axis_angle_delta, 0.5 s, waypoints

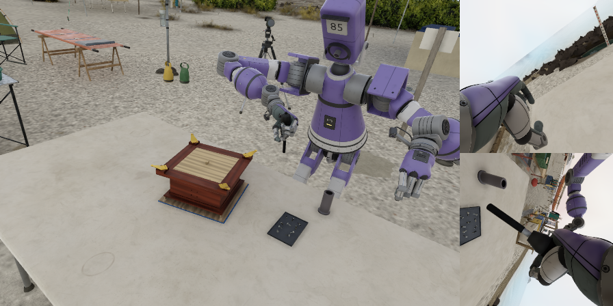R 471 -26 308, 91 22 -35, -25 97 -3, 0, tips 15 36 123, 18 44 123, 6 43 74, -10 39 72. L 588 369 322, 35 2 -94, -94 -7 -35, 24, tips 16 -19 107, 17 -74 108, 6 -44 74, -10 -40 66. Base. Camera 1339 376 763, -71 -50 -49, -61 79 7

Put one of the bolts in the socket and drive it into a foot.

right position: 6.8 -17.7 3.5; rotation: -0.15 -0.13 -0.98 26.5; thumb: 1.4 3.5 -1.8; index: 0.5 -2.4 -1.5; middle: 0.0 0.0 -0.3; ring: 0.0 0.2 -0.6
left position: 0.0 0.0 0.1; gripper: 2.4; thumb: 0.0 0.0 0.0; index: 0.0 0.0 -0.1; middle: 0.0 0.0 0.0; ring: 0.0 0.0 0.0
base: 0.0 0.0 0.0
